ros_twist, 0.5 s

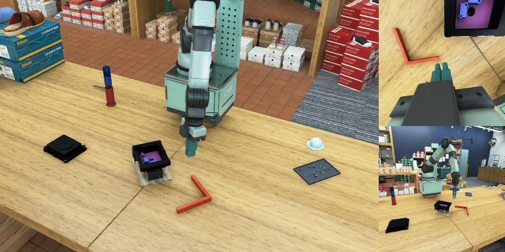R 375 153 119, 10 -6 -99, -54 -84 0, 6. Camera 1320 670 973, -72 -40 -57, -48 88 0

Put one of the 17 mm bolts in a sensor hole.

twist: {linear: {x: 0.086, y: -0.208, z: -0.005}, angular: {x: -0.27, y: -0.44, z: 0.13}}
gripper: {position: 0.000}
